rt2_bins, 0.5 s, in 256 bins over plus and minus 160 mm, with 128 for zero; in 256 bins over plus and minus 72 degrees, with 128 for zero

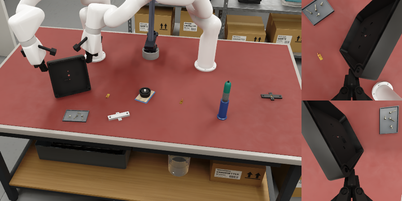R 444 -467 931, -10 20 -98, 99 4 -10, 0. L 327 -268 927, 12 -20 -97, -53 -84 11, 0. Camera 1718 254 1869, -76 -11 -64, -15 99 0

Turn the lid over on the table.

0 84 103 100 128 128 128 255 83 102 101 128 128 128 254
